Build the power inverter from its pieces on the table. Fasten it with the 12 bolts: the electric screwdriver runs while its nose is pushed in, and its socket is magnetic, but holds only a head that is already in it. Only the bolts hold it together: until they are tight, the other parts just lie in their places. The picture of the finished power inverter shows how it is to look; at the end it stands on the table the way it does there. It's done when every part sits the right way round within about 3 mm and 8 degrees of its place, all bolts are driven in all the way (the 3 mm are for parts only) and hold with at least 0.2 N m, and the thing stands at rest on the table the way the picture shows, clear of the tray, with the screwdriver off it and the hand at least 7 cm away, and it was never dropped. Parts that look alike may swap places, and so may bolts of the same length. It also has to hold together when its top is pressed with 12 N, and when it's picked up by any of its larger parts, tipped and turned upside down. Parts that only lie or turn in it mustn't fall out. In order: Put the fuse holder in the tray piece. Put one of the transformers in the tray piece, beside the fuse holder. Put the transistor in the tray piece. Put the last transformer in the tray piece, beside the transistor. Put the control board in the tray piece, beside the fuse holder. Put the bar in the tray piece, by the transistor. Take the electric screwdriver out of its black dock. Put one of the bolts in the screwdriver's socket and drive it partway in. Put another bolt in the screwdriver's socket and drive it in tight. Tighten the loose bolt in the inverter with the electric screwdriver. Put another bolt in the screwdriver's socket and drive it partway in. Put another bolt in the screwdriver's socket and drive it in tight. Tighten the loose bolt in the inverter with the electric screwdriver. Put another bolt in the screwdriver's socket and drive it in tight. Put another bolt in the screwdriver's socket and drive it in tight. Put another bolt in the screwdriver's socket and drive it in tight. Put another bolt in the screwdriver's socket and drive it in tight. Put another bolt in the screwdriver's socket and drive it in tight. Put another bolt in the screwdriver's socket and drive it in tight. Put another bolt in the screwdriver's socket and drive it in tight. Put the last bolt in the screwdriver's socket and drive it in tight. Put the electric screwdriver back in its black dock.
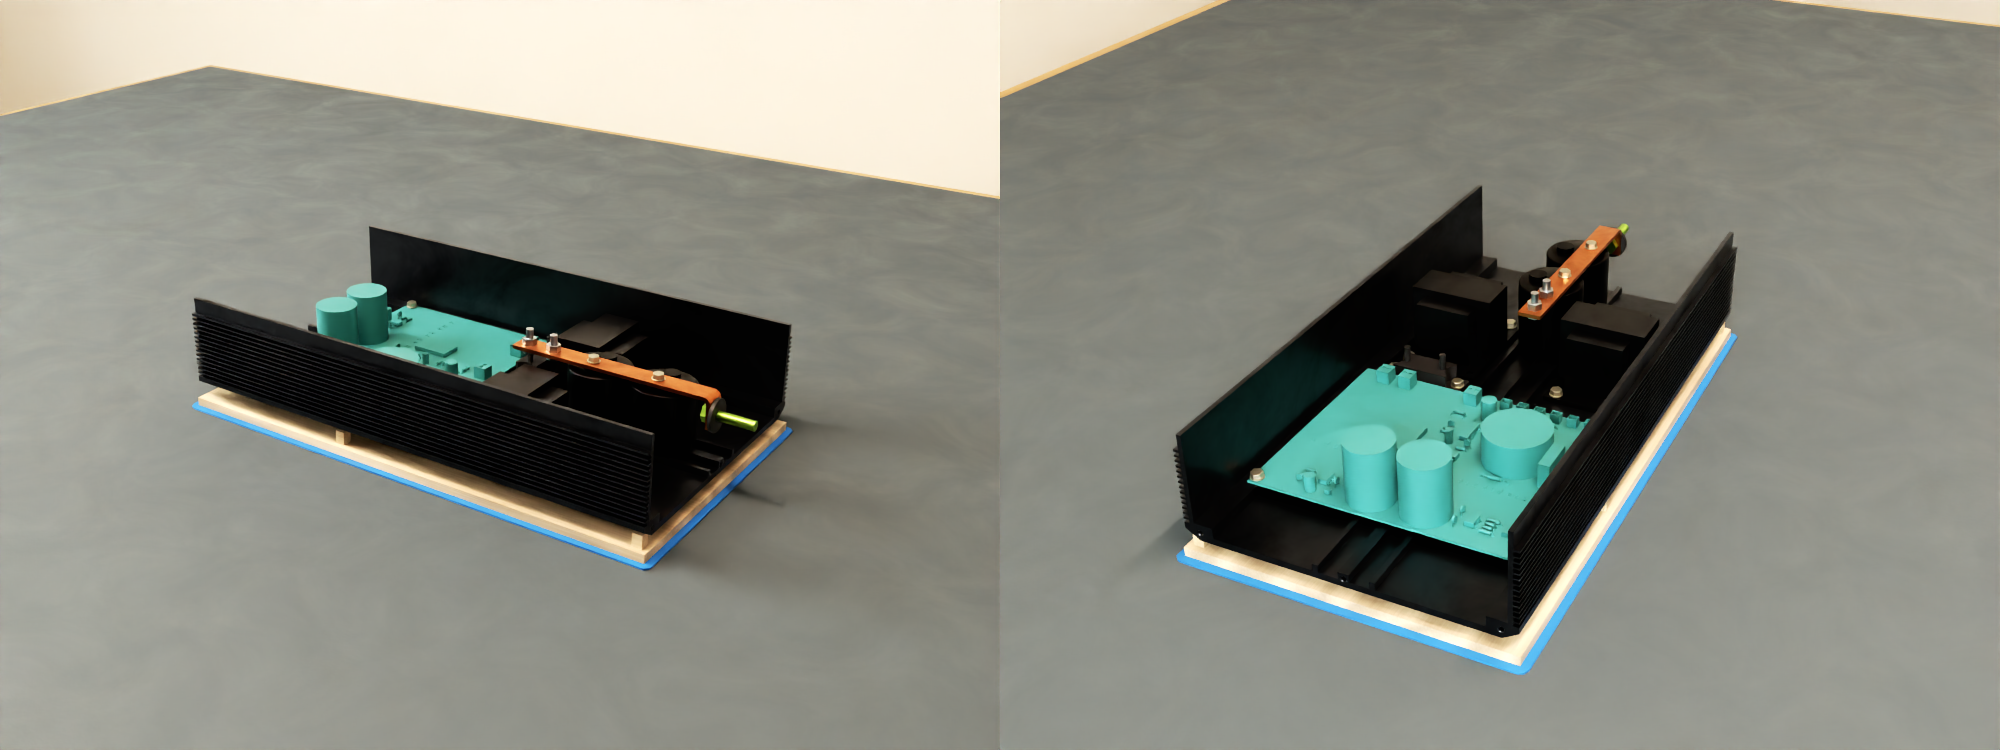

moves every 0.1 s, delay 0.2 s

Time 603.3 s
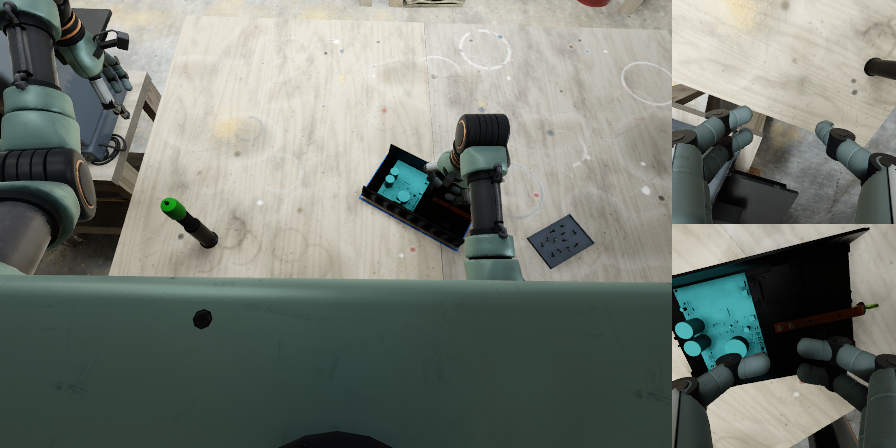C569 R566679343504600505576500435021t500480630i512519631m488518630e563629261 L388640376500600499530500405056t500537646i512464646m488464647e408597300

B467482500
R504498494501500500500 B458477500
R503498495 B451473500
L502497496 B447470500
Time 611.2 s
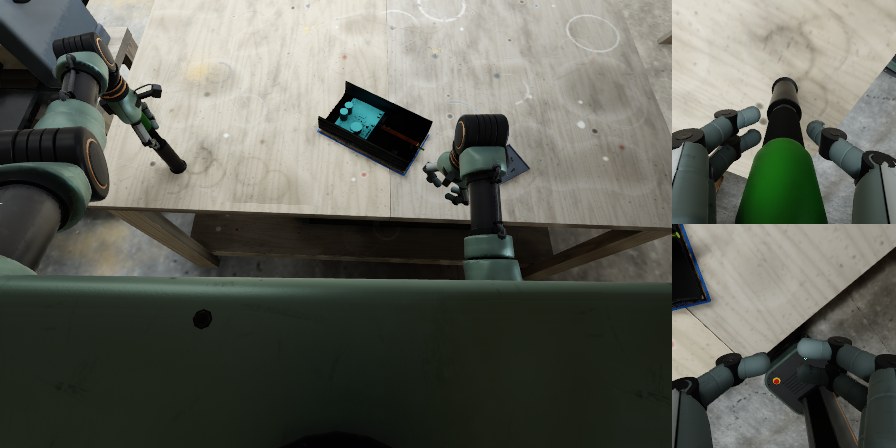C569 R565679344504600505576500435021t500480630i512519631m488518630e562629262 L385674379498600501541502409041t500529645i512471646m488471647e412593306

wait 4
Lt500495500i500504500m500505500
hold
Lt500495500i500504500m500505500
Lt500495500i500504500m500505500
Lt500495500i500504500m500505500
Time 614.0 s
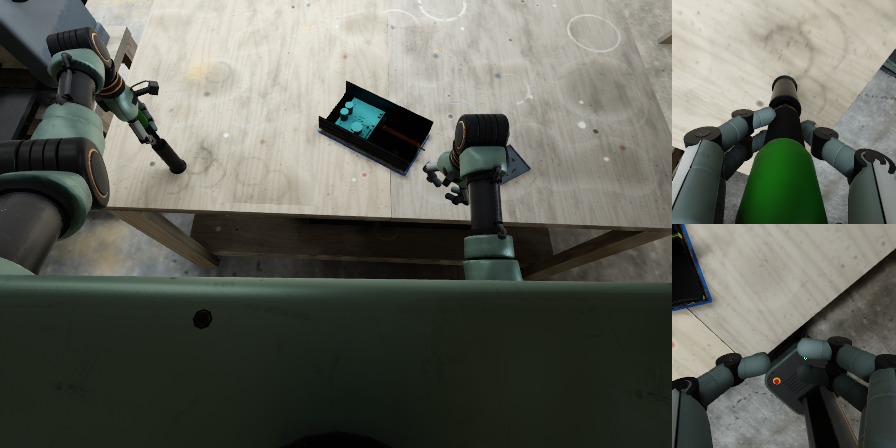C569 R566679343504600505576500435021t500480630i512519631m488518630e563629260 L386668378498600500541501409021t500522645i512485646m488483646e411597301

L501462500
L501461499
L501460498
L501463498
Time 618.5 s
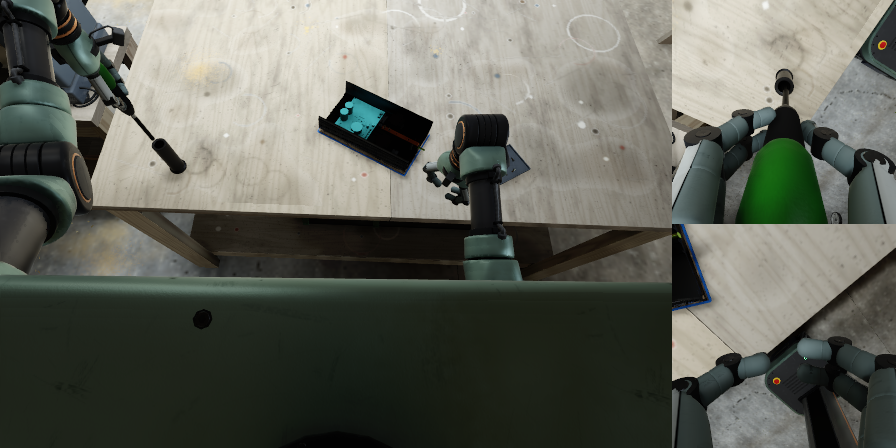C569 R566680344504600505577500436019t500481630i512518631m488517631e563629261 L386640378499600500541501409021t500521645i512485646m488483646e408595301

R533504502498474500500t500503500i500495500m500496500 L502472499
R543507504497467500500t500503500 L502470499
R550507505497463500500t500499499i500499499m500499499 L502476498
R551507506497462500500t500502498i500497498m500496498 L501486498
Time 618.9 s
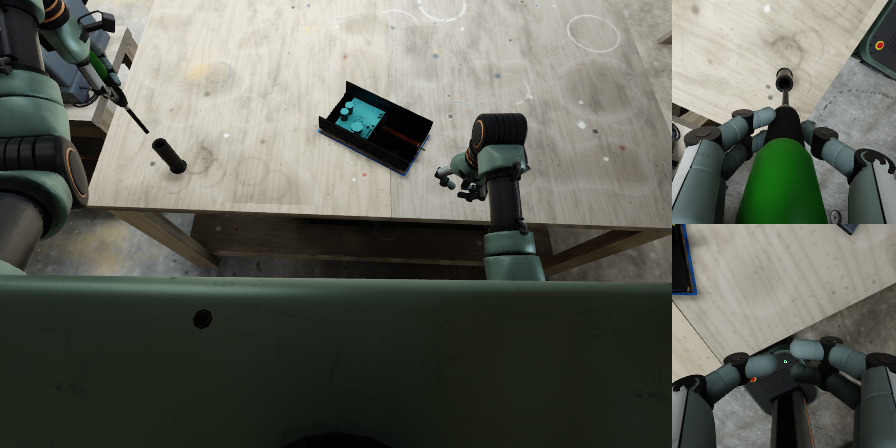C569 R579682345503600502595498468008t500486630i512511631m488512631e575627263 L386630378498600500541501409021t500521645i512485646m488483646e407592303

R550508506498462501500t500505497i500495498m500495498
R548508505498465501500t500507497i500494498m500494498 L500497499
R545508504499469501500t500500501i500501501m500502501
R537507503500476501500
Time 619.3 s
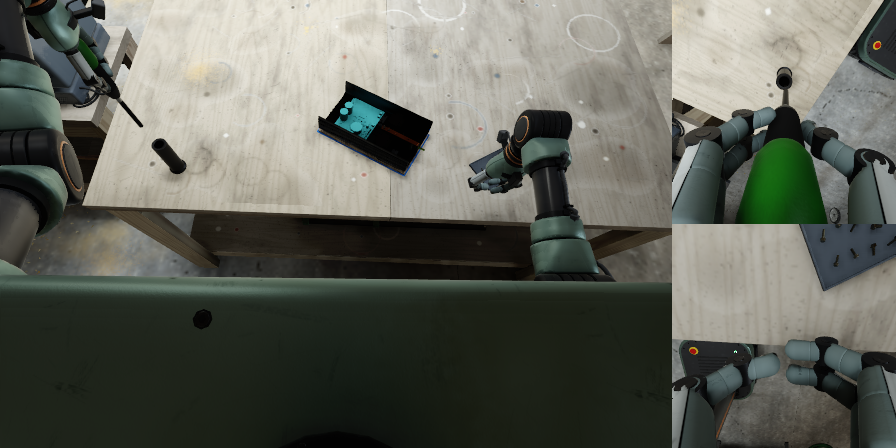C569 R600686348502600499597498522000t500491627i512507629m488507629e589621269 L385627378498600500541501409021t500521645i512485646m488483646e406591303

R525504501500484500500t500497503i500504502
R513502500500491500500
R505500499501496500500
R501499499
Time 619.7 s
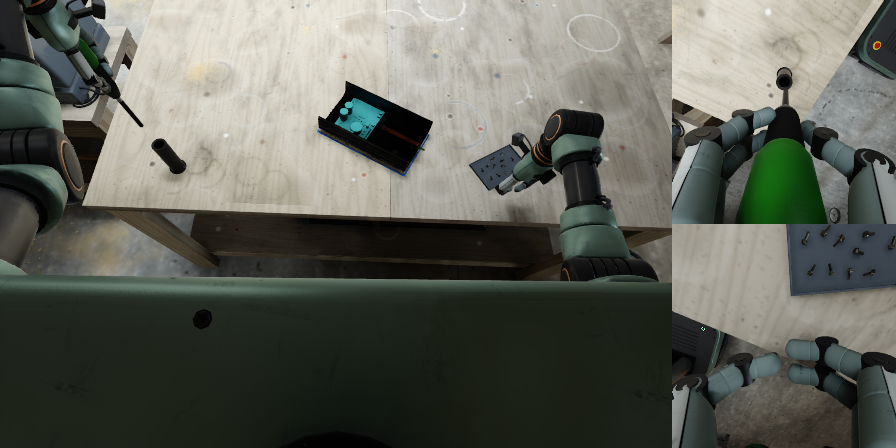C569 R611688350501600499588500547004t500488630i512510630m488510630e594617272 L385627378498600500541501409021t500521645i512485646m488483646e406591303

hold
hold
hold
B503499500
B513495500
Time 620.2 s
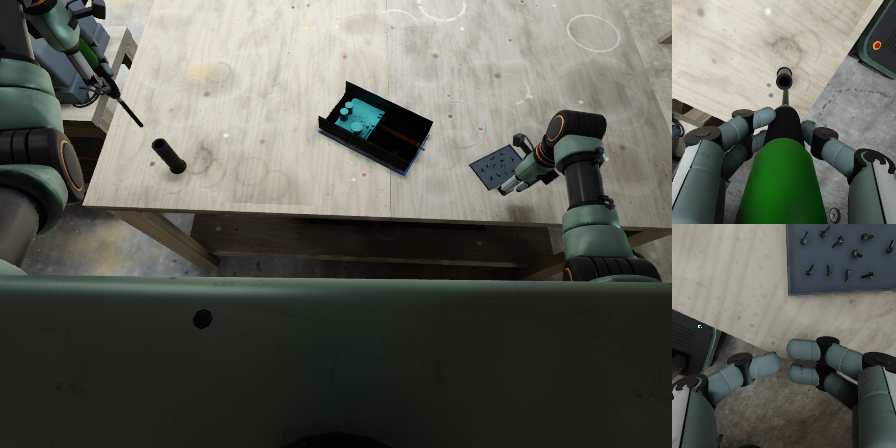C569 R612688350501600500588499548005t500488630i512510631m488510630e595617272 L385627378498600500541501409021t500521645i512485646m488483646e406591303

B527489501
B539484501
Li500526486 B544482501
B543482501
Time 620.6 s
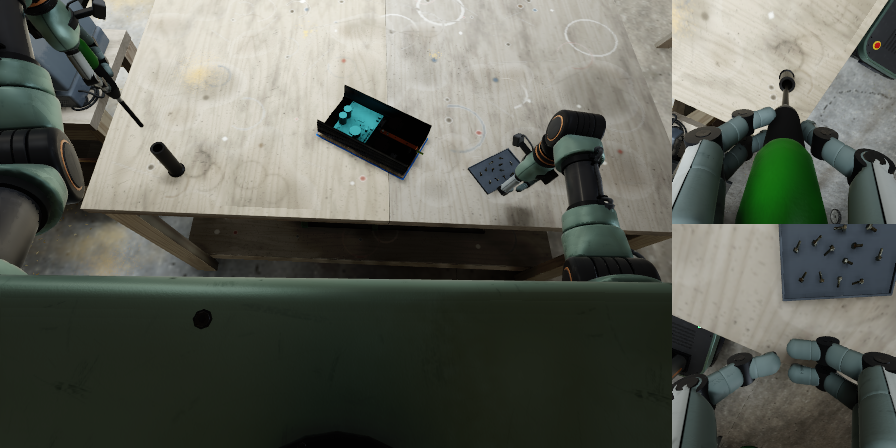C568 R612687352501600501588499548005t500488630i512510631m488510630e597617278 L386627379499600501541501409021t500521645i512485646m488483646e409591309

B536485501
B524491500
hold
hold
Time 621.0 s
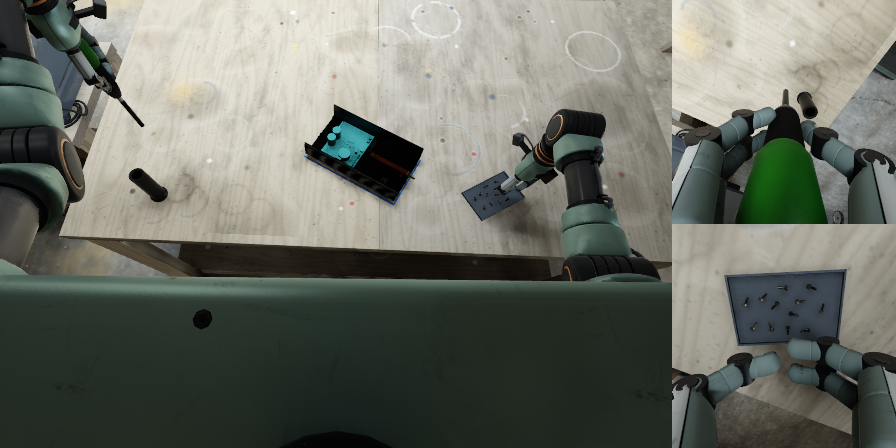C569 R611689348501600499588500548005t500488630i512510631m488511630e594617269 L385628377498600500541500409021t500521645i512485646m488483646e405591300

hold
hold
L503500504
hold
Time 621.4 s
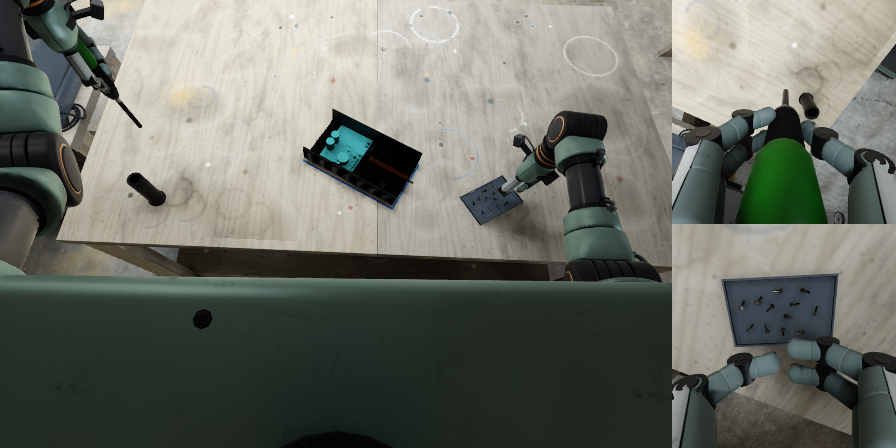C569 R612687350501600500588499548005t500488630i512510631m488511630e596617273 L385627378498600501541501409021t500521645i512485646m488483646e407591304

hold
hold
hold
hold
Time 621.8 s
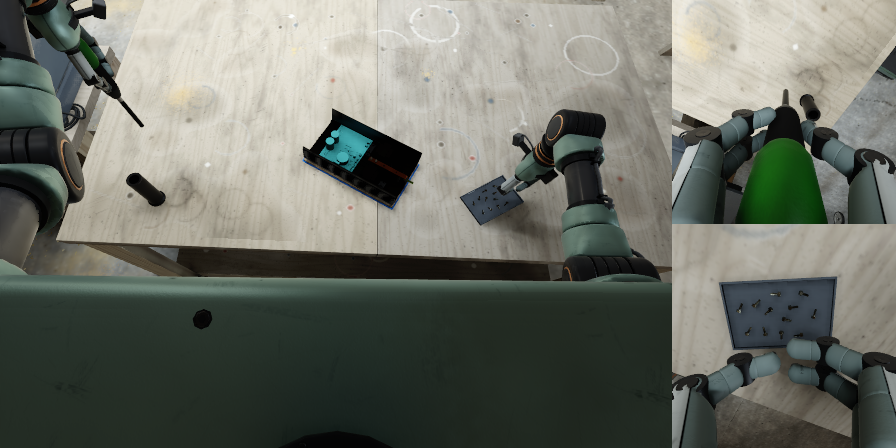C569 R612689349501600499588500548005t500488630i512510631m488511630e594617271 L385627378498600500541501409021t500521645i512485646m488483646e406591302

hold
hold
hold
hold
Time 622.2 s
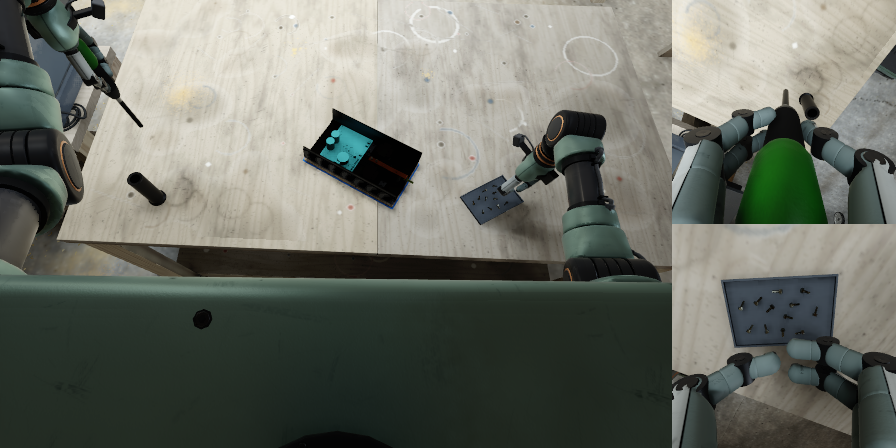C569 R612688350501600500588499548005t500488630i512510631m488511630e595617272 L385627378498600500541501409021t500521645i512485646m488483646e406591303

hold
hold
hold
hold
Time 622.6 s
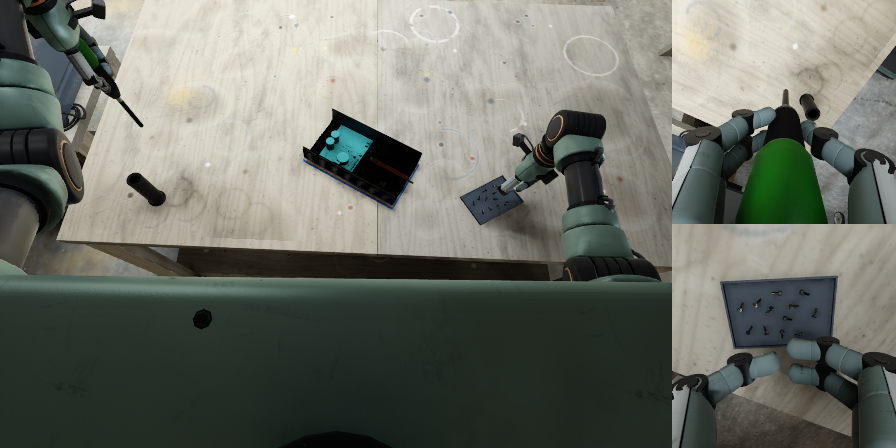C569 R612688350501600500588499548005t500488630i512510631m488511630e595617272 L385627378498600500541501409021t500521645i512485646m488483646e406591303

hold
hold
hold
hold
hold
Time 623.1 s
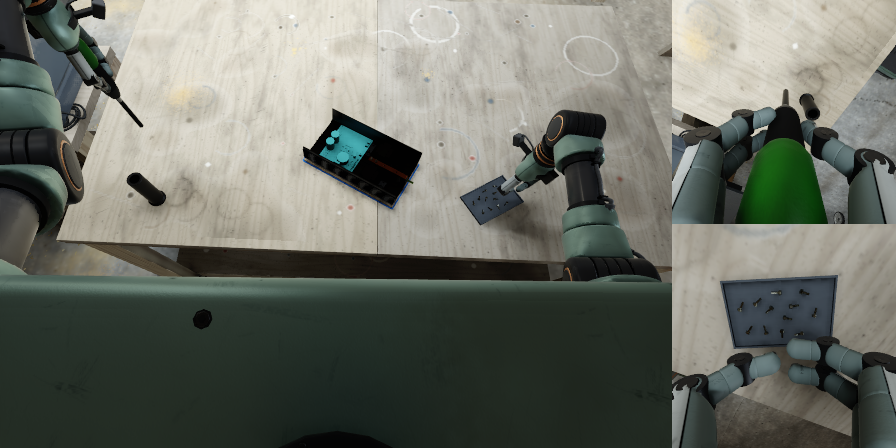C569 R612688350501600500588499548005t500488630i512510631m488511630e595617272 L385627378498600500541501409021t500521645i512485646m488483646e406591303

hold
hold
hold
hold
hold
Lt500469484
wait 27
R500499499500499500500 L502498498
R498500499500494500500 L507501499500498499500
R496502499501487500500 L514505499500496497500
R495505499502476499500 L524511498499493495500
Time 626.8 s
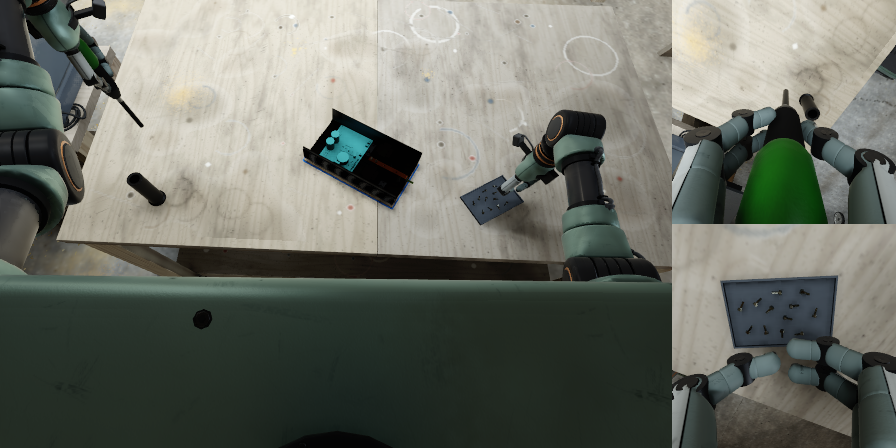C569 R611688350501600500586499551005t500488630i512510631m488511630e595617272 L387628378499600500542501409021t500522645i512485646m488483646e407592303

R493506499502467499500 L533515497498491493500
R492508500502462499500 L539518497497489491500
R491509500502460498500 L542520496497488491500
R490509500503459497500 L544519495496488490500t500469485
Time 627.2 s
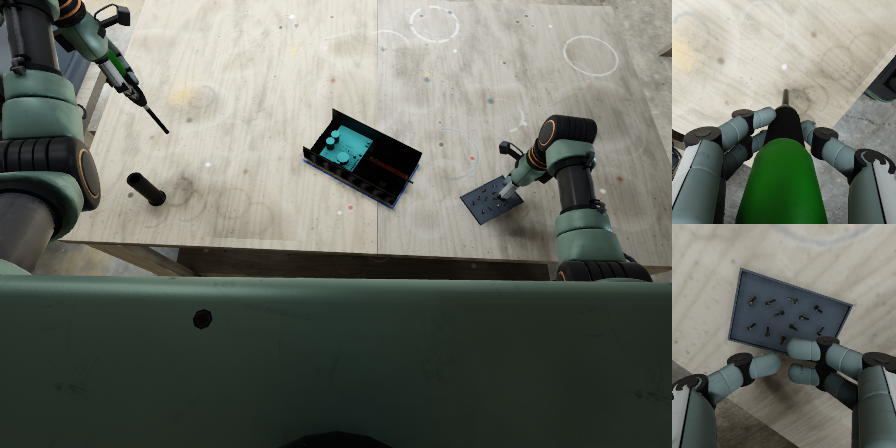C569 R608691350502600503555497584005t500488630i512510631m488511630e592619271 L400635378509600498553493416021t500521645i512485646m488483646e411596302

R490508499503457497500 L544517493495487490500
R490508499502457497500 L543515491494487490500
R490508499502458497500 L544515490494487490500
R490509500502458496500 L544514489493487490500i500527486
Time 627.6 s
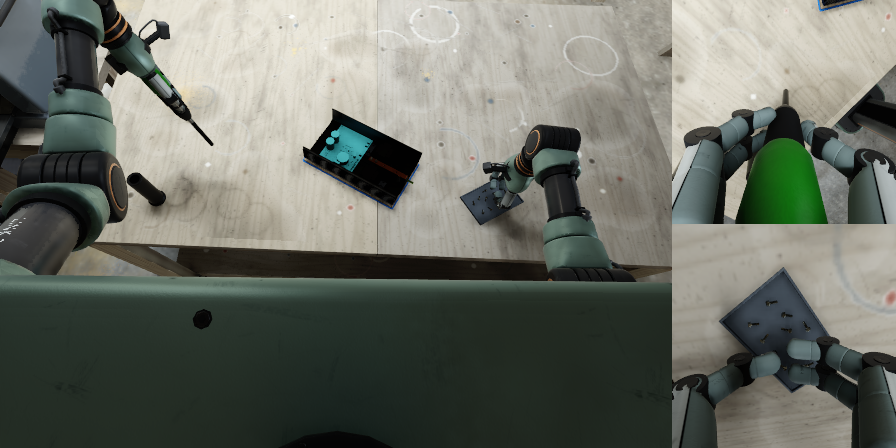C569 R604696351503600508494492600005t500488630i512510631m488511630e589621268 L419644375524597494566479428021t500521645i512485646m488483646e417602301

R490509501502459496500 L543513488491487491500
R491508500502462496500 L544511487490487491500
R493506499502468496500 L545510485490487490500
R495504499501479497500 L545508483489487490500
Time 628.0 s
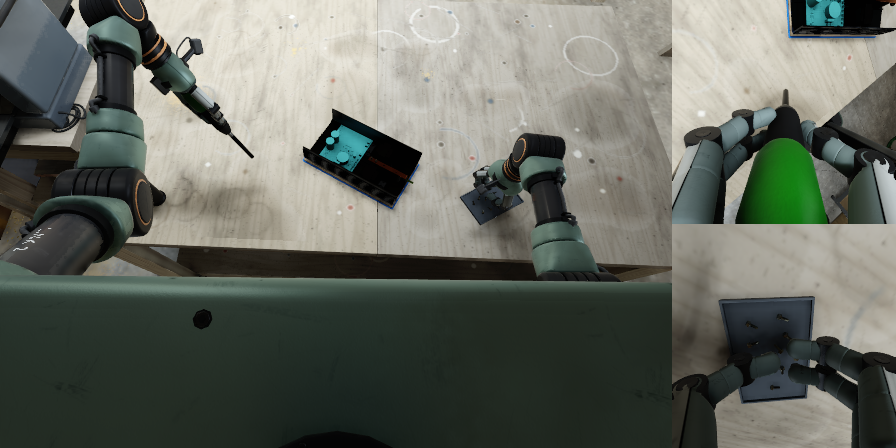C569 R599700351502599512438492578005t500488630i512510631m488511630e586623267 L439650371539591488575461446020t500521645i512485646m488483646e424607298

R497501499501489499500 L543506481488487491500
R498500499501495499500 L544504480486487491500
L544503479485487491500
R499499499500500500500 L544501479485488491500
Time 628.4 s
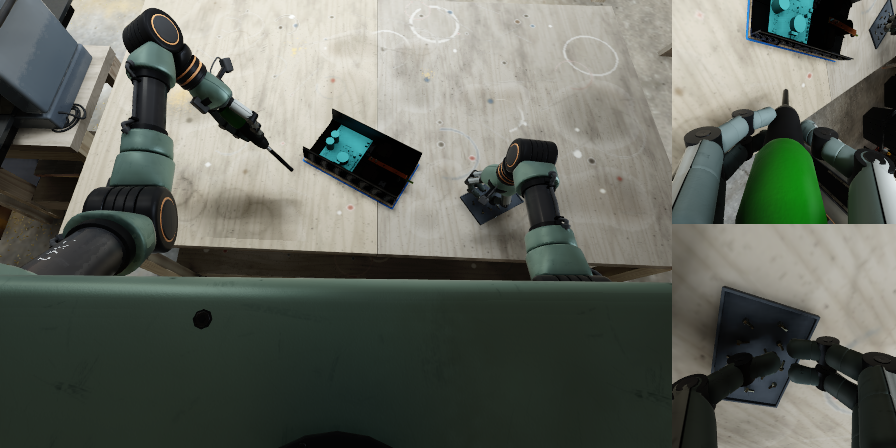C569 R598701351503599514423493563005t500488630i512510631m488511630e585623267 L458654363554582481576443470020t500521645i512485646m488483646e431612294

L544500479484488491500
L542498479483488491500
L541496478482489492500
L536495479483491493500
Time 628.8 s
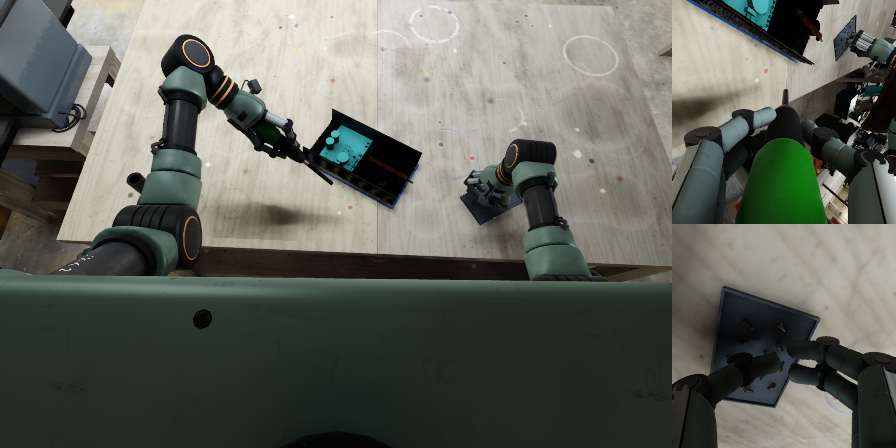C569 R597701351503599514423493563005t500488630i512510631m488511630e585623267 L478654354568568475571429500020t500521645i512485646m488483646e439617289

L528495483486493494500
L518496488490495496500
L509497493495497498500
L503498496498499499500
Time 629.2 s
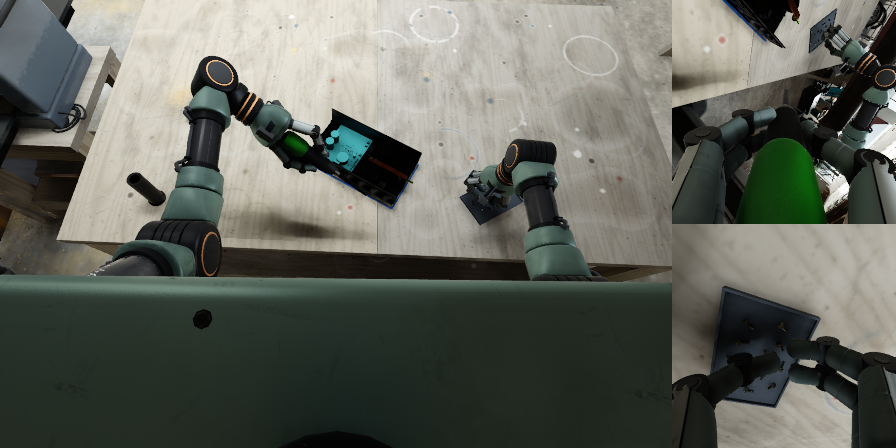C569 R597701352502599514423493563005t500488630i512510631m488511630e584623267 L491653347577556469563426523020t500521645i512485646m488483646e444619285

hold
hold
L499498499
hold
hold
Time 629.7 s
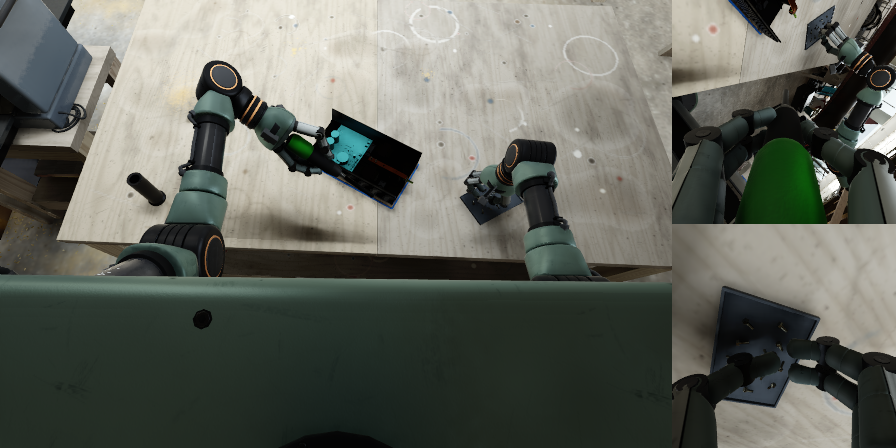C569 R597701351503599514423493563005t500488630i512510631m488511630e585623267 L492653347578555469563426525020t500521645i512485646m488483646e445620284

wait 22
Lm500527487
hold
hold
hold
hold
hold
hold
hold
hold
R500499499
R499502499
R498505499
R497510499
R497513499501500501500 Li500527485
R497513499
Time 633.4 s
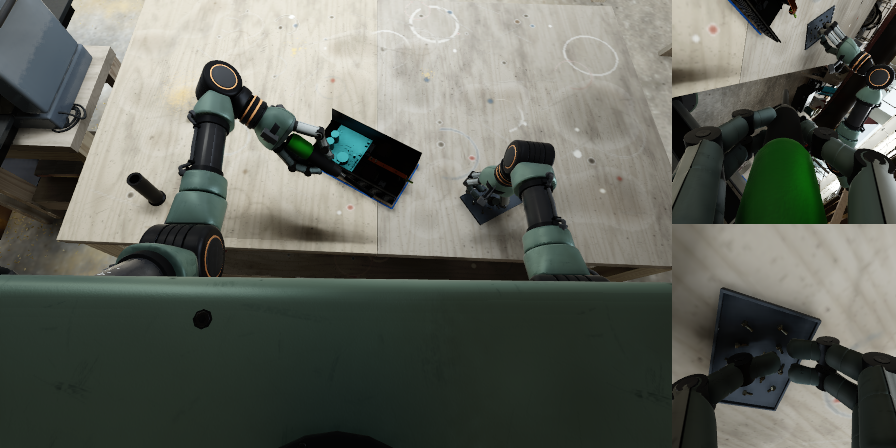C569 R597703352502599514423493563005t500488630i512510631m488511630e584623268 L492653347578555469563426525020t500521645i512485646m488483646e445620284

R498510499
R499506499
R499502499
R499500499
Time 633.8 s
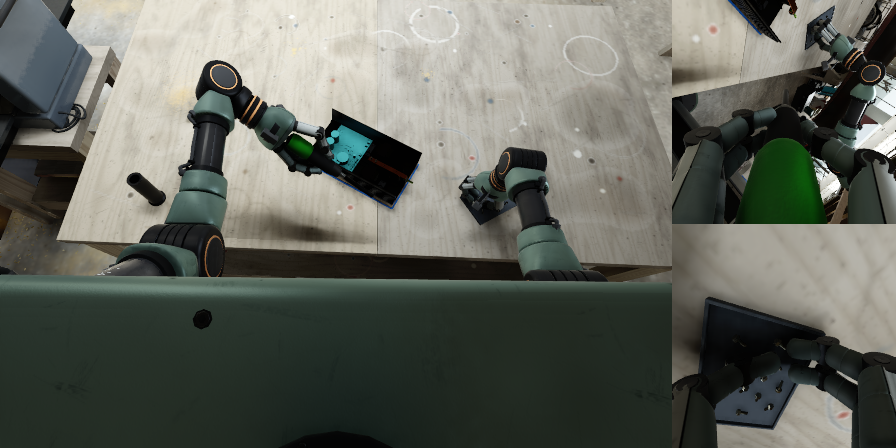C569 R596709351501599514423492563005t500488630i512510631m488511630e582623269 L492653347578555469563426525020t500521645i512485646m488483646e445620284

hold
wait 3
R500500499
R500502499
R499503499
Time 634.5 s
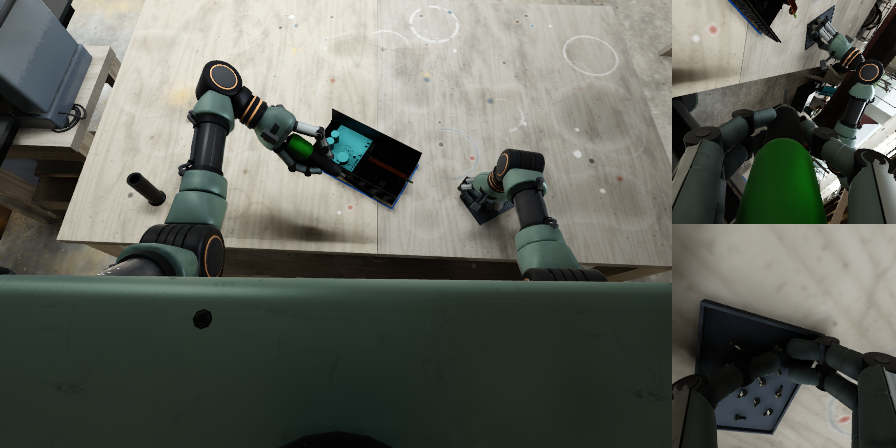C569 R596710352502599515423492563005t500488630i512510631m488511630e582623270 L492653347578555469563426525020t500521645i512485646m488483646e445620284

R499502499
Rt500505500i500495500m500495500
hold
Rm500495500
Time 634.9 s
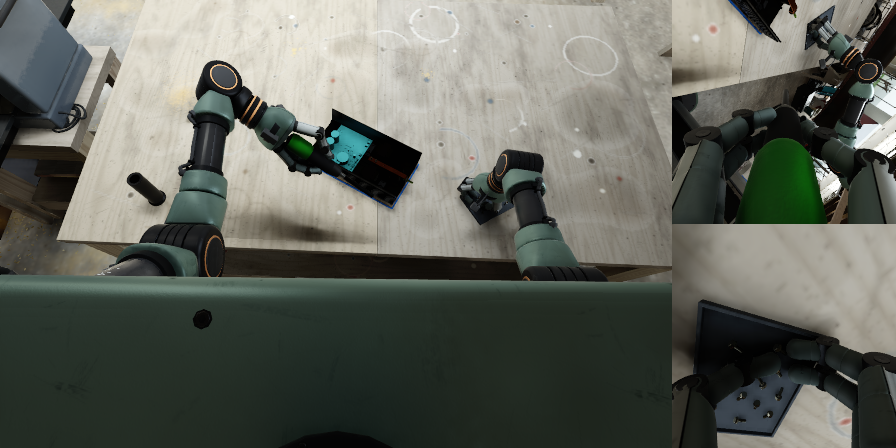C569 R596711352502599515423492563004t500489629i512510630m488510630e582623271 L492653347578555469562426525020t500521645i512485646m488483646e445620285

R500500498t500499500i500500501m500499500
Rt500502498i500498499m500497498
Rt500506497i500496498m500495497
R500500498t500507496i500495498m500495497
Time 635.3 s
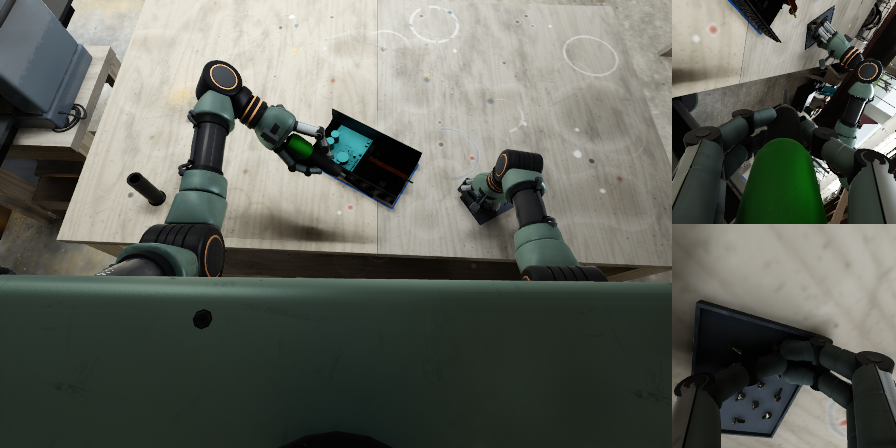C569 R596711352501599515423492563000t500493629i512506629m488506630e582623270 L492653347578555469563426525020t500521645i512485646m488483646e445620284

Rt500504498i500497499m500497498
Rt500501500i500499501m500499500
Rm500500501
R500497499
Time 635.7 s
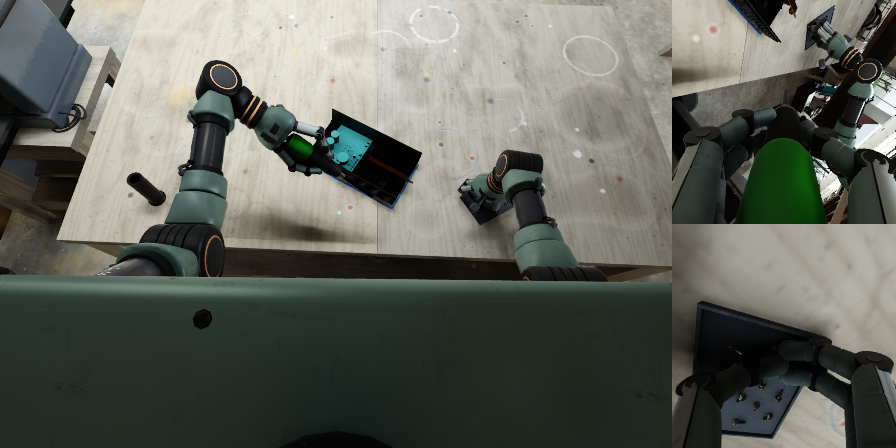C569 R596711352502599515423492563000t500495628i512505629m488503629e582623270 L492653347578555469563426525020t500521645i512485646m488483646e445620284

R500493499i500499500m500500499
R499486499t500502499m500499499
R499479498i500498499
R499477499
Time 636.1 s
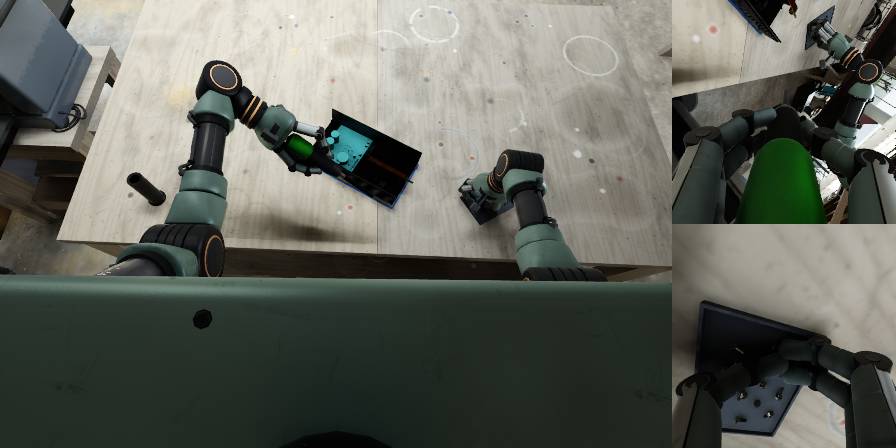C569 R596709351502599514423492563000t500495629i512505630m488504630e583623269 L492653347578555469563426525020t500521645i512485646m488483646e445620284

R499478499
R499485499
R500493499
hold
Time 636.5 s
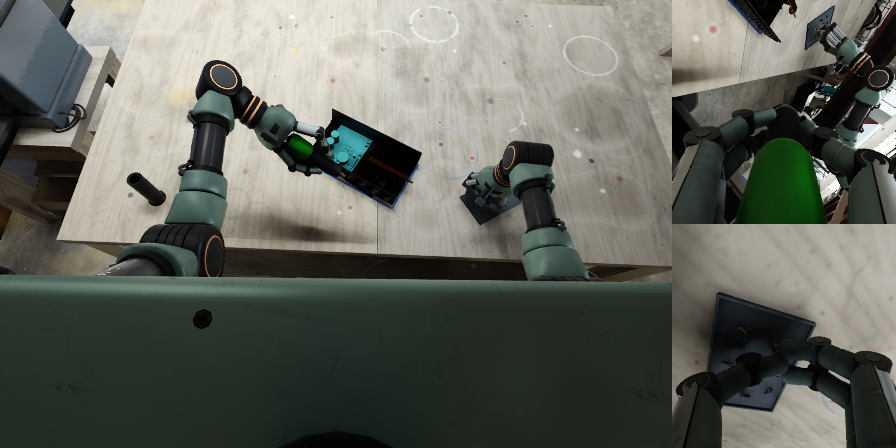C569 R596700351502599515423492563000t500495628i512505630m488504630e585624266 L492653347578555469563426525020t500521645i512485646m488483646e445620284

hold
hold
hold
hold
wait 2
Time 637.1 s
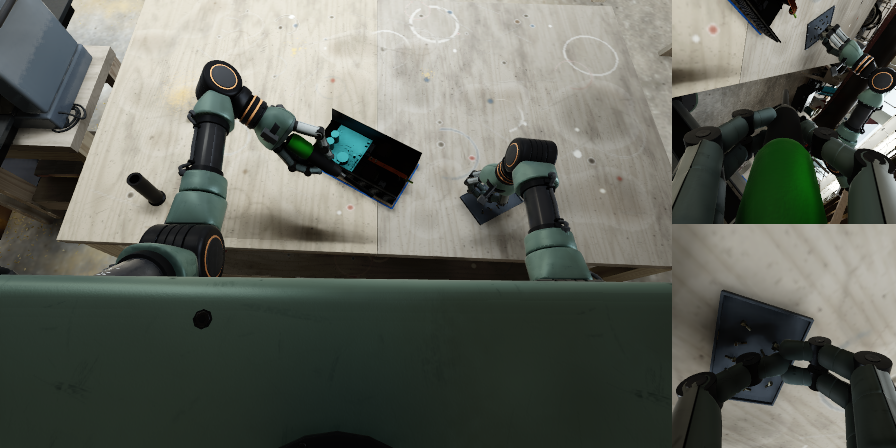C569 R596700351502599515423492563000t500495628i512505630m488504630e585624266 L492653347578555469563426525020t500521645i512485646m488483646e445620284

hold
hold
R499499499
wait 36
Lt500470486
hold
hold
hold
hold
R495497498499504502500
R489495496498510505500
R480492493495518508500
R472489491493527512500
R465487490491532514500
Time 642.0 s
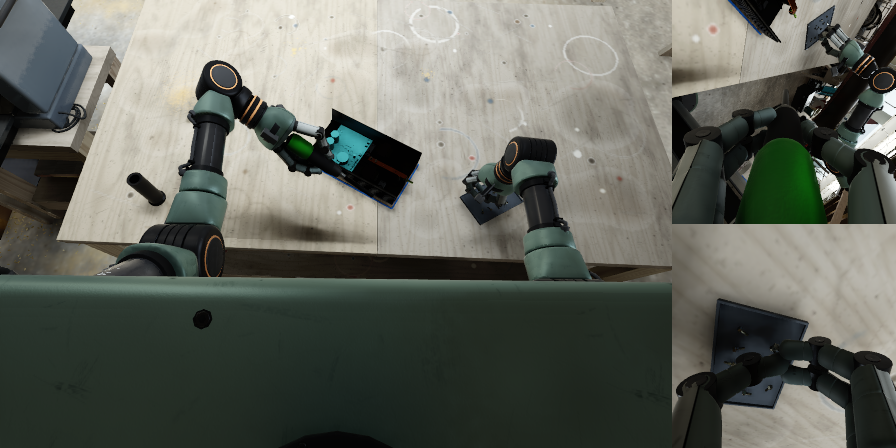C569 R593698350498599512430490571000t500495628i512505630m488504630e584624266 L492653347577555469563426525020t500521645i512485646m488483646e445620284

R460486488488535514500
R459486487485536514500
R459485487483537513500
R459485487481535512500t500502499m500498499
